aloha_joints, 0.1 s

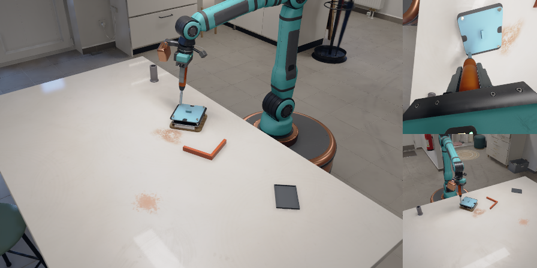R joints -14 -4 107 -1 70 43, 620 137 942, 13 2 -99, 47 88 8, 31. Base. Camera 947 1629 1691, -22 -79 -57, -96 27 0
[-0.244, -0.077, 1.860, -0.012, 1.228, 0.746, 0.29, 0.000, 0.000, 0.000]

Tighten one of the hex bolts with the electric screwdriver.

[-0.184, -0.053, 1.841, 0.085, 1.271, 0.658, 0.00, 0.000, 0.000, 0.000]
